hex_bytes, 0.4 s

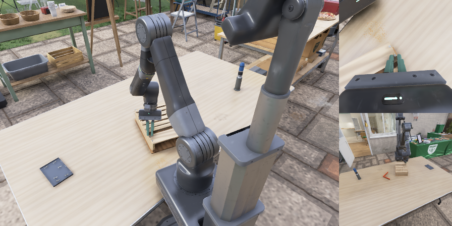R -100 785 856, -3 90 -44, -100 -3 1, 10. Base. Camera 1645, 0 61 79, 100 0 0

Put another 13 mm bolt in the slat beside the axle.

90E9ED7327C76A2898E90800800800
